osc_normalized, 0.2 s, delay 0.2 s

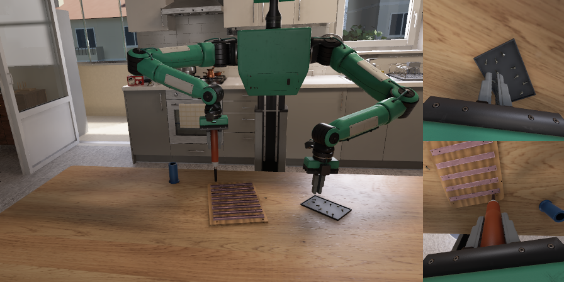R 448 -232 187, -1 0 -100, 21 -98 0, 29. L 563 157 66, 3 -8 -100, -23 97 -8, 8. Base. Camera 1617 -32 606, -93 -17 -32, -17 99 -4

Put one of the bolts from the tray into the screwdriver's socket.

[0.000, 0.000, 0.000, 0.000, 0.000, 0.000, 1.00, 0.016, 0.103, -0.103, 0.008, -0.002, -0.188, 0.84, 0.000, 0.000, 0.000]
